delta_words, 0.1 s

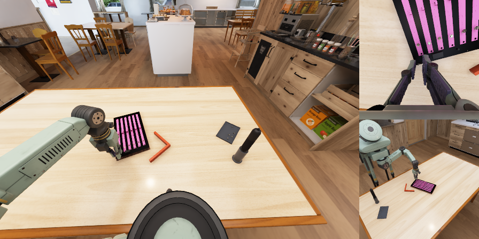R -304 520 288, -1 100 0, 99 1 11, 15. Base. Head -2 45. Camera 568, 0 71 71, 100 0 0

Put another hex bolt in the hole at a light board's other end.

R right 1 near 1 cw 25
